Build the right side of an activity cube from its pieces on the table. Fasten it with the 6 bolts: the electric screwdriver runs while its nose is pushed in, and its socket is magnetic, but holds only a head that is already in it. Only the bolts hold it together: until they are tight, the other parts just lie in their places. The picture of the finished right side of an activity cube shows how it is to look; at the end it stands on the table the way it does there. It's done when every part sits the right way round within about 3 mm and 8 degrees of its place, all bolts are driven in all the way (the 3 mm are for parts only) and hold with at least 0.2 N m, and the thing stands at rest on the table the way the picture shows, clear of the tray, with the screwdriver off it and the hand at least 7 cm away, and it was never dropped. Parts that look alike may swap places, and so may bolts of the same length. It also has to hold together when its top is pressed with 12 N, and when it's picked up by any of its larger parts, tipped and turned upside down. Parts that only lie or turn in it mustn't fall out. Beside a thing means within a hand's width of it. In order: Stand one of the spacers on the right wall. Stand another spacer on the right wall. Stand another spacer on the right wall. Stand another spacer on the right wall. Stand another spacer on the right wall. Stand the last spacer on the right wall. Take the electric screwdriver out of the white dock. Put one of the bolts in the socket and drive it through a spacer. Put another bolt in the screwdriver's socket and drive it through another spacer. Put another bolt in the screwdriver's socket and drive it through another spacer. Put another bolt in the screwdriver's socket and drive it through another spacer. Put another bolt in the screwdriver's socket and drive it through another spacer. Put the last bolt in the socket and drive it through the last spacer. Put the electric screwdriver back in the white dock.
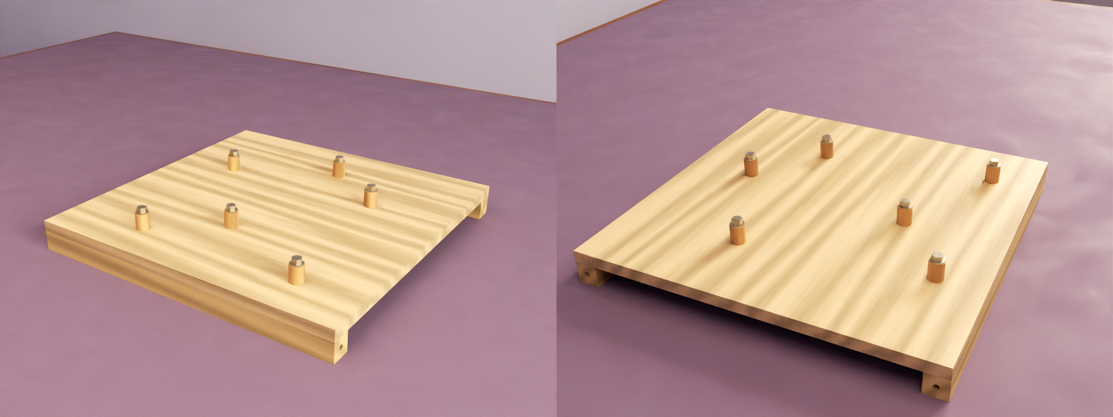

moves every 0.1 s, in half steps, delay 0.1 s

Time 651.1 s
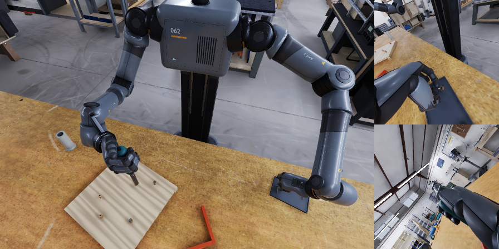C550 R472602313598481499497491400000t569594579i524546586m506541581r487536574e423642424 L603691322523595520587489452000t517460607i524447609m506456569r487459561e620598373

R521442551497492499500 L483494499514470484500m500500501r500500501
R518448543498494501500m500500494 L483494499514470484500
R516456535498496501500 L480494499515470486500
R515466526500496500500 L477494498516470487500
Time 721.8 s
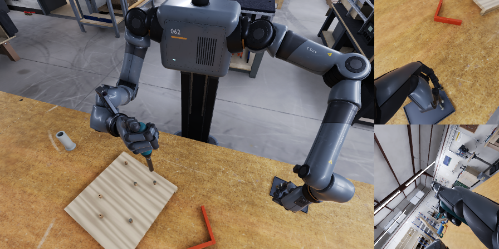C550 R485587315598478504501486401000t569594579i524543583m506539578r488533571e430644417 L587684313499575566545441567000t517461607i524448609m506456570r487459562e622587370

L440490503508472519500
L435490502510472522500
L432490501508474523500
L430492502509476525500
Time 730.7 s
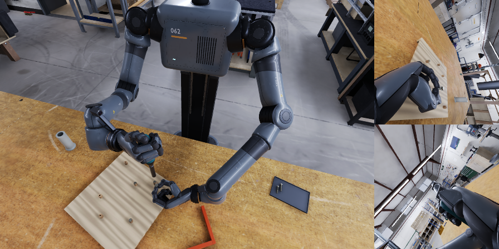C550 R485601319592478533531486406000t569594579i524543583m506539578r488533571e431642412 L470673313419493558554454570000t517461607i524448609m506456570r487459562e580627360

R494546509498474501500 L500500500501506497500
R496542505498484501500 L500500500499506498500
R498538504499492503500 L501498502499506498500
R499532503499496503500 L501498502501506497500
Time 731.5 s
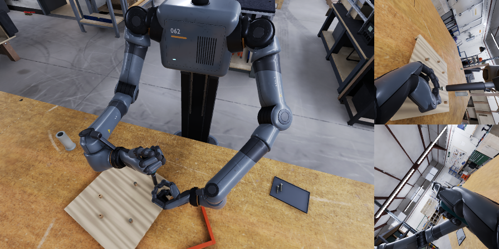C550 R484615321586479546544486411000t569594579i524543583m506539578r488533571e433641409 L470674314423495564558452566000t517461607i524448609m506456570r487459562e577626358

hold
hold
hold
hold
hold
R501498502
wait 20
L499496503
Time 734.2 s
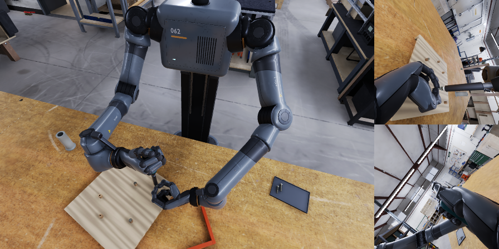C550 R484615321586479546544486411000t569594579i524543583m506539578r488533571e433641409 L470673314423495563558452566000t517461607i524448609m506456570r487459562e577626358

L498494504
L499496503498502501500
L499496503
L500494500
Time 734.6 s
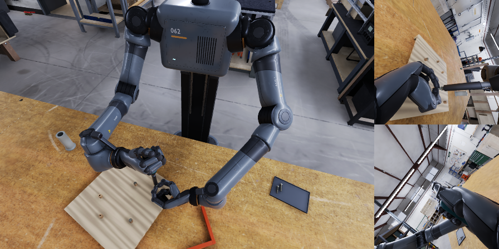C550 R484615321586479546544486411000t569594579i524543583m506539578r488533571e433641409 L470673314423495564558453566000t517461607i524448609m506456570r487459562e578625358

L500494500
L500494500
L502496499
Rr500502494 L503500501
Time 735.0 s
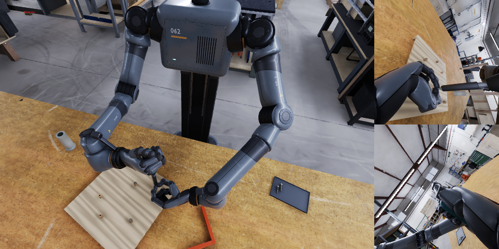C550 R484615321586479546544486411000t569594579i524543583m506539578r488533571e433641409 L470671314424495564559453566000t517461607i524448609m506456570r487459562e578625357

hold
L502502503
hold
L499500503
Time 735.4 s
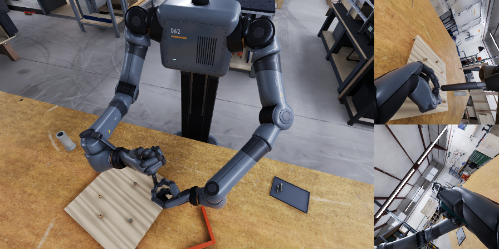C550 R484615321586478546544486411000t569594579i524543583m506539578r488532571e433641409 L470672314423495564559453566000t518461607i524448609m506456570r487459562e578625358

L498500501
L497502499
L499502498
L502500499
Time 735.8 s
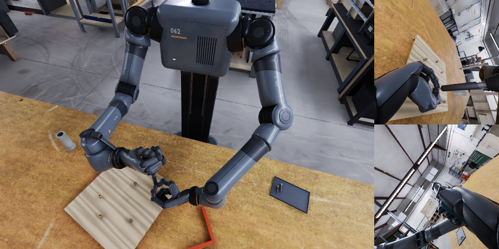C550 R484615321586478546544486411000t569594579i524543583m506539578r488532571e433641409 L470672314423495564558453566000t518461607i524448609m506456570r487459562e578625357

L503498501
hold
hold
hold
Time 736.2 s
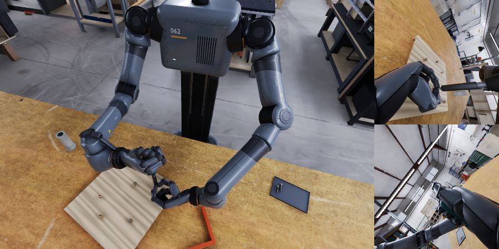C550 R484615321586478546544486411000t569594579i524543583m506539578r488532571e433641409 L470672314423495564558453566000t518461607i524448609m506456570r487459562e578625358

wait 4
Li500503499
hold
hold
hold
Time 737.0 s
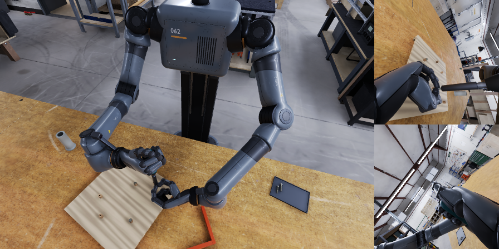C550 R484615321586478546544486411000t569594579i524543583m506539578r488532571e433641409 L470672314423495564558453566000t517461607i524448609m506456570r487459562e578625358

hold
hold
Lt501495497
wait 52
Lt500495497
hold
hold
hold
hold
hold
Lt502496498
hold
hold
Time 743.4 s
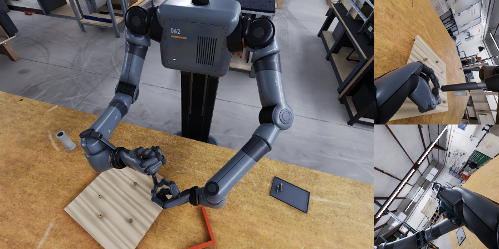C550 R484615321586478546544486411000t569594579i524543583m506539578r488532571e433641409 L470672314423495564558453566000t516461607i524448609m506456570r487459562e578625358

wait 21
Lt502495497
hold
hold
hold
hold
hold
hold
hold
hold
hold
Lt501498499i500501499
Lt500501500i500499500
hold
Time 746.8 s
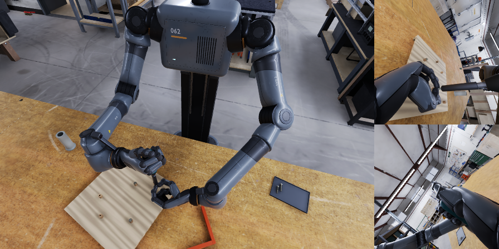C550 R484615321586478546544486411000t569594579i524543583m506539578r488532571e433641409 L470672314423495564558453566000t516462607i524447609m506456570r487459562e578625358

Lt500502500i500498500
Lt500503500i500498500
Lt500504500i500497500
Lt500505500i500494500m500500502r500500502
Lt501503500m500500503r500501503
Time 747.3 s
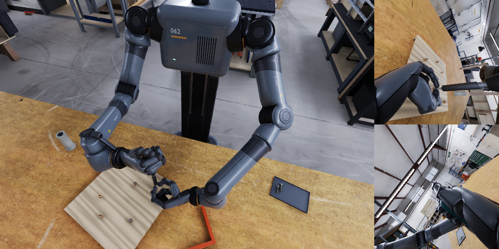C550 R484615321586479546544486411000t569594579i524543583m506539578r488532571e433641409 L470672314423495564558453566000t516466607i525443609m506456570r487459562e578625358

Lm500500504r500501504
Lt501499500i500500499
L501502502t500504500i500495499
L501504502t500505500m500500501
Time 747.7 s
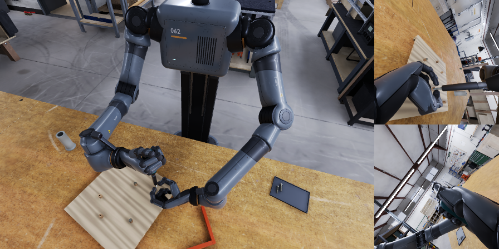C550 R484615321586479546544486411000t569594579i524543583m506539578r488532571e433641409 L470672314423495564558453566004t517468607i525440609m506456574r487460566e578625358

L508504495
L519504485
L532502472
L543500460e497488488
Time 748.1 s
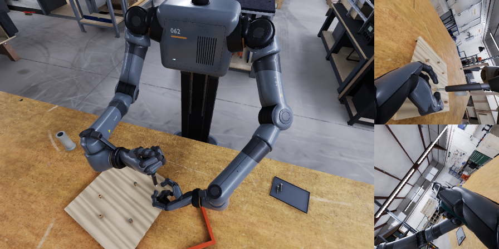C550 R484615321586479546544486411000t569594579i524543583m506539578r488532571e433641409 L474673311423495564558453566010t517472607i526435609m506456575r487460566e578625357

R496500498 L542500461
R487502494498502501500 L535500470i500499500
R477502491498504501500 L521500484
R468502487500504500500 L508498495
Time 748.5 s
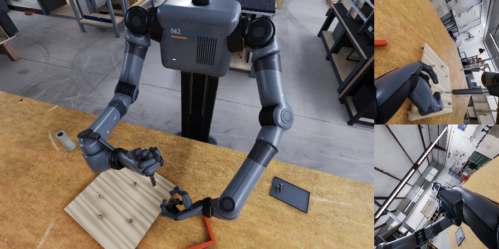C550 R481616319587479545542485411000t569594579i524543583m506539578r488532571e432640408 L481673304423495564558453566010t517472607i526435609m506456575r487460566e577623356

R461502485500506500500
R456502481499508503500
R453504478499510503500
R448506474498512501500
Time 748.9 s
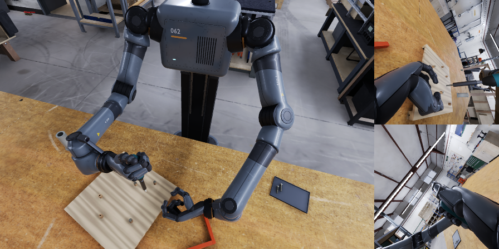C550 R472616315589479540537486408000t569594579i524543583m506539578r488532571e430638407 L482673304423495564558453566010t517472607i526435609m506456575r487460566e577623355

R439508473498516501500
R433508470498520501500
R431508466500522500500
R431508464500526500500
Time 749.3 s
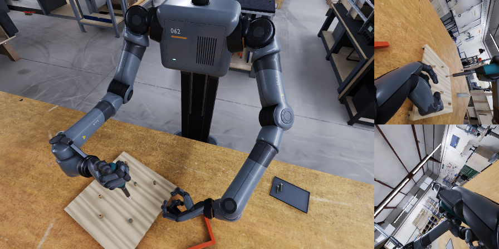C550 R458619307594478527524485404000t569594579i524543583m506539578r488532571e427636404 L481673304423495564558453566010t517472607i526435609m506456575r487460566e577623355

R433508463499530503500 L500500500
R437510465499532503500
R443512468500532500500
R453516471500532500500
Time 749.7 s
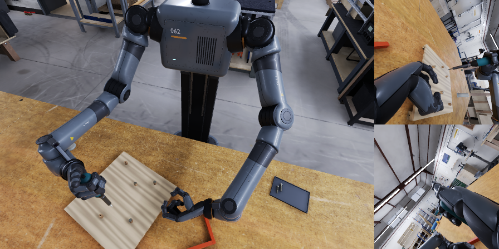C550 R444621298598479505502485401000t569594579i524543583m506539578r488532571e425635404 L481673304423495564558453566010t517472607i526435609m506456575r487460566e577623355

R464514473498530501500
R473512477498528501500e503508512
R479510483500524500500r500502494
R482510488501522502500
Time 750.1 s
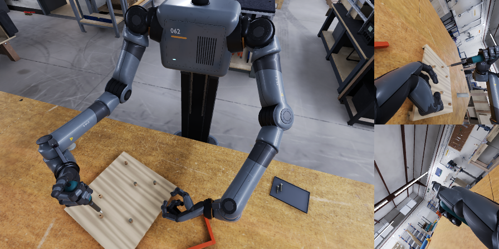C550 R437625292596478485481485403000t569594579i524543583m506539578r488532570e426636406 L481673304423495564558453566010t517472607i526435609m506456575r487460566e577623355

R486510490501518502500
R490508492500514500500
R496508493500512500500
R500506496500510500500
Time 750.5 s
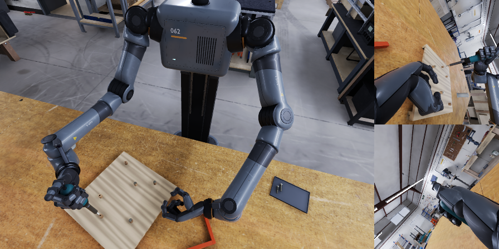C550 R434627290594478474470485406000t569594579i524543583m506539578r488532570e428638408 L481673304423495564558453566010t517472607i526435609m506456575r487460566e577623355

hold
hold
hold
R500498500501500502500
hold
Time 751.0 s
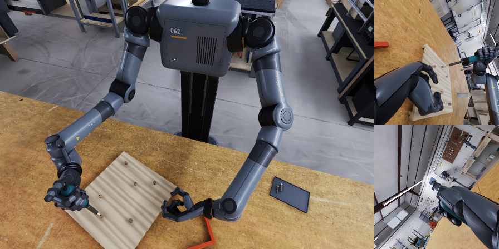C550 R434627289593478472468485406000t569594579i524543583m506539578r488532570e428639409 L481673304423495564558453566010t517472607i526435609m506456575r487460566e577623355

hold
R501498502
hold
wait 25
R500502500
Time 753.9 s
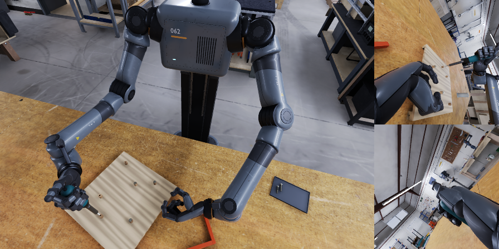C550 R434627289593478472468485406000t569594579i524543583m506539578r488532570e428639409 L481673304423495564558453566010t517472607i526435609m506456575r487460566e577623355

R502506499
R502506499
R503504501
R501502502
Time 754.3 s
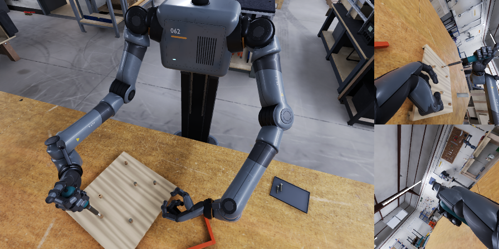C550 R434629289593478472468485406000t569594579i524543583m506539578r488532570e429639408 L481673304423495564558453566010t517472607i526435609m506456575r487460566e577623355

R501502502
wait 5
R500498500
hold
hold
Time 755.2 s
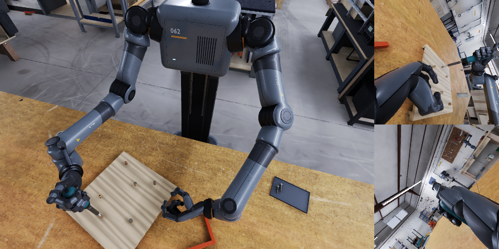C550 R434630289593478472468485406000t569594579i524543583m506539578r488532570e429639408 L481673304423495564558453566010t517472607i526435609m506456575r487460566e577623355

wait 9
R501500502
R504504502
R505506504
R502506503
R501504502
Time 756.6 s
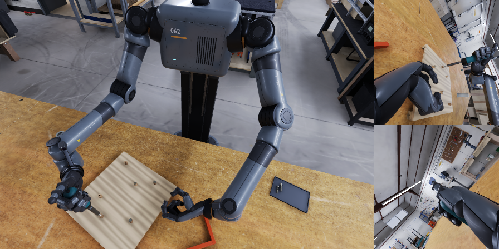C550 R435631289593478472468485406000t569594579i524543583m506539578r488532570e429639408 L481673304423495564558453566010t517472607i526435609m506456575r487460566e577623355

R500504500
R500504500
R500506500
R501506502
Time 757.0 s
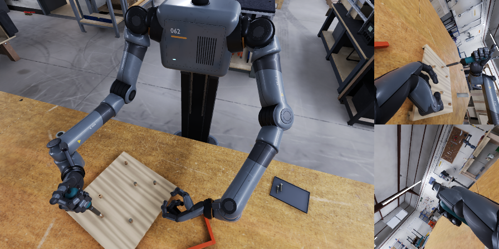C550 R435632289593478472468485406000t569594579i524543583m506539578r488532570e430639408 L481673304423495564558453566010t517472607i526435609m506456575r487460566e577623355

R501506502
R501506502
R500506500
R500504500
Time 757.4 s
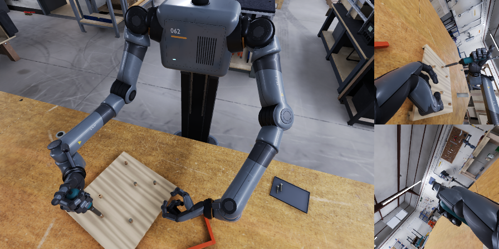C550 R435634289593478472468485406000t569594579i524543583m506539578r488532570e430639407 L481673304423495564558453566010t517472607i526435609m506456575r487460566e577623355

R502504499
R502504499
R500502500
hold
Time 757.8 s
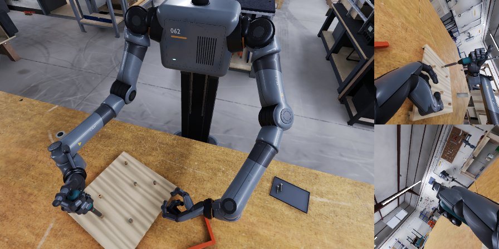C550 R435635289593478472468485406000t569594579i524543583m506539578r488532570e430638407 L481673304423495564558453566010t517472607i526435609m506456575r487460566e577623355

hold
Ri500499495
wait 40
R500502500
R500504500
R500506500
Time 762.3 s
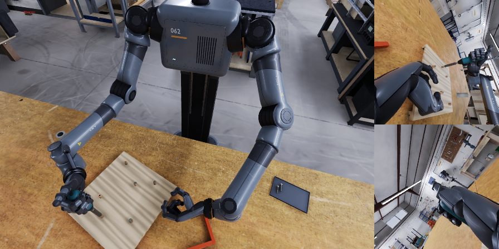C550 R435635289593478472468485406000t569594579i524543583m506539578r488532570e430638407 L482673304423495564558453566010t517472607i526435609m506456575r487460566e577623355

R500508500
R498508501
hold
R497508499
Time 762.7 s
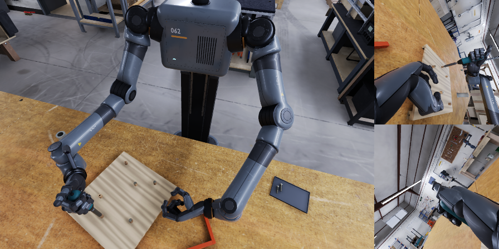C550 R435636289594479472468485406000t569594579i524543583m506539578r488532570e430638407 L482673304423495564558453566010t517472607i526435609m506456575r487460566e577623355

hold
R499510498
hold
R500508500
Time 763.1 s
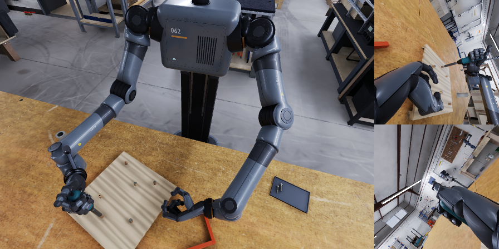C550 R435636289594479472468485406000t569594579i524543583m506539578r488532570e430638406 L482673304423495564559453566010t517472607i526435609m506456575r487460566e577623355

R499508503
R497508502
R497508499
hold
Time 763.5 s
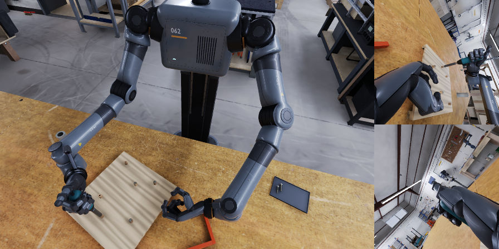C550 R435637289594479472468485406000t569594579i524543583m506539578r488532570e430638406 L482673304423495564559453566010t517472607i526435609m506456575r487460566e577623355

R497508499
hold
hold
hold
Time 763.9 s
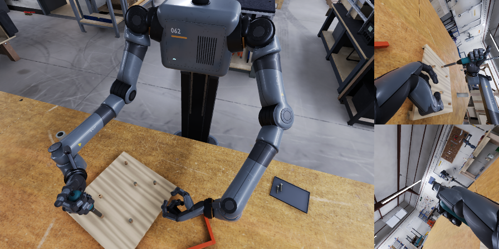C550 R435637289594479472468485406000t569594579i524543583m506539578r488532570e430638406 L482673304423495564559453566010t517472607i526435609m506456575r487460566e577623355

Re530502488 L503500501
R497508499 L522500505
R500510500 L548502507
L572504508t500498500i500502500m500500499
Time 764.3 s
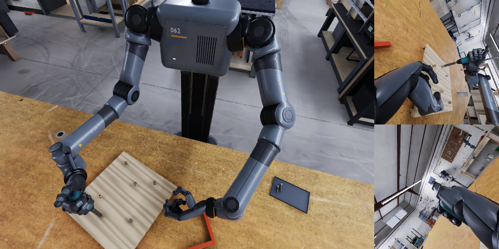C550 R435637289594479472468485406000t569594579i524543583m506539578r488532570e434638405 L487673305423495564558453566010t517472607i526435609m506456575r487460566e581623357

L586504508t501495499i500504499m500500497r500500498
L596506509t501492497i500507497r500500497e558490520
R499508498 L598506508499504498500t501494498i500505498m500500497r500500497
R499510498 L595506507493514493500t500496499i500504499m500500497r500500497
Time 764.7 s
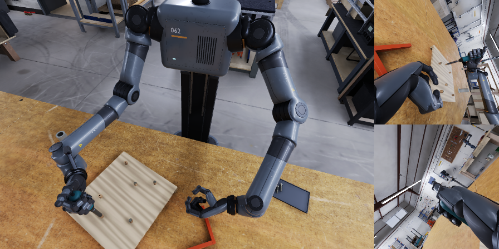C550 R435637289594479472468485406000t569594579i524543583m506539578r488532570e434639405 L507674307424496565558453566000t518465605i525441606m506456572r487460564e593621361

L586504508488524489500t500500501i500500501m500500497r500500497
L579506508486528485500t499505503i500496503m500500504r500500504
L571506506484530486500t499505502i500496502
R498508501 L564506504482532488500
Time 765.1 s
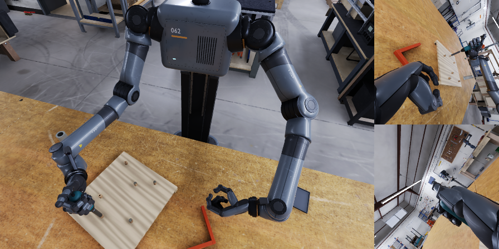C550 R435638289594479472468485406000t569594579i524543583m506539578r488532570e434638405 L525676310437510577566454559004t518468607i525439609m506456573r487460565e597617360

R498510501 L560508504482532488500t500501500e493476478
L554508503481532489500
L552508502479530490500t500499500i500501500
L548508500479530490500
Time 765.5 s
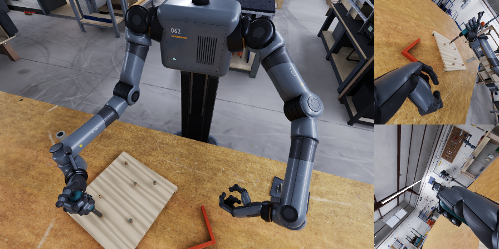C550 R435638289594479472468485406000t569594579i524542583m506538578r488532570e434639405 L539678311457527587574456550005t517469607i525438609m506456574r487460567e596613356

R497508499i500499495m500501494r500502494 L548506500479530490500i500500501
L543506501478530493500t500498499i500502499r500500499
R497510499m500500494 L540506500480530494500t501495498i500504498m500500497r500500497
L538504499478530495500t501494498i500505497
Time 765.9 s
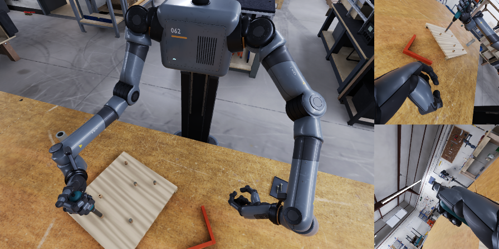C550 R435638289594479472468485406000t569594579i524542583m506538578r488532570e434639404 L550680312479543588582459540002t518466607i525440608m506456574r487460565e596610355

L537504502479530497500t500497499i500503499m500500497r500500497
L537504502479530497500t499503502i500498502m500500503r500500503
R497510499 L535504503478530500500r500500503
L534504504477530501500
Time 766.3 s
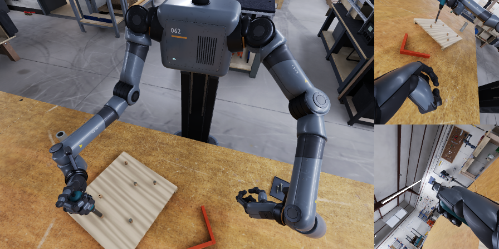C550 R435638289594479472468485406000t569594579i524542583m506538578r488532570e434638404 L559681312499557582589463527001t517466607i525441608m506456574r487460566e599608355

L534504504479530501500
L533506503479530501500e518484505
L530506502479530504500
L527504501478528507500
